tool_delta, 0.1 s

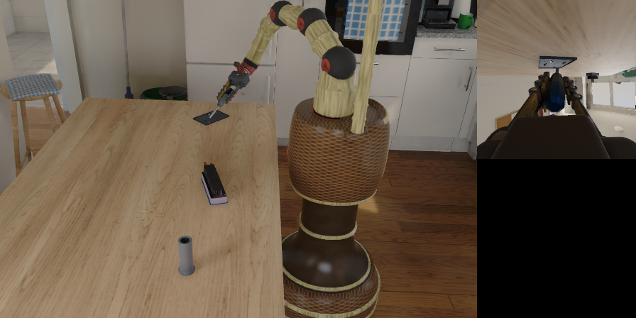R -58 879 2138, -48 39 -79, 86 0 -52, 29. Base. Camera 944, 1 49 87, 100 -1 0

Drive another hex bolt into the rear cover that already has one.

R507501501501494500486 B500500500
